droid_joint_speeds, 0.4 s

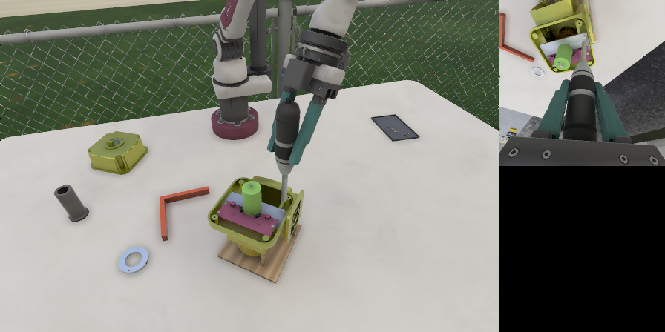R joints -10 38 59 -51 90 48, 531 -1 286, 21 -36 -91, 87 49 0, 35. Camera 866 -125 561, -74 15 -65, 22 97 -4

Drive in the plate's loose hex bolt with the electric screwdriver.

[0.00, -0.01, 0.06, 0.02, -0.06, 0.04, 0.68]
